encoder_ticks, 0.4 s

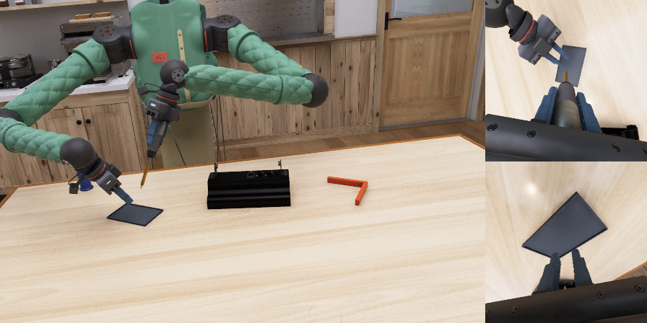R joints 59 44 -68 96 96 -80 109, 765 -157 64, -21 46 -86, -90 -44 -1, 20. L joints 67 31 -67 113 -109 80 -50, 728 -48 226, 19 -41 -89, -78 49 -39, 31. Torso joints 662. Base. Camera 1909 112 635, -92 8 -39, 12 99 -8
2719,2546,1278,3135,3139,1134,3285,20,2814,2404,1290,3329,806,2963,1479,31,662,0,0,2048

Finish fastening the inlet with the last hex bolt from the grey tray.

2775,2563,1252,3246,3049,1073,3243,20,2881,2452,1299,3327,906,3057,1351,21,662,0,0,2048
